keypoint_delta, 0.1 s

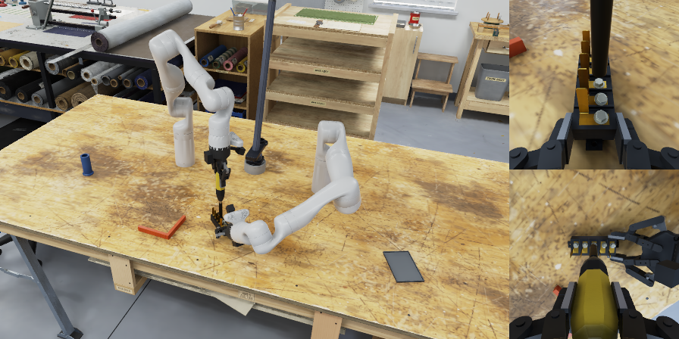R -98 864 1329, 1 100 0, 47 -1 -88, 31. L -77 1053 1278, -40 52 76, 89 0 46, 36. Camera 1078, 2 53 85, 100 -3 0

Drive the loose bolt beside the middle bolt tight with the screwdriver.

R500496499514500473486501528 L501505500491502495508502503
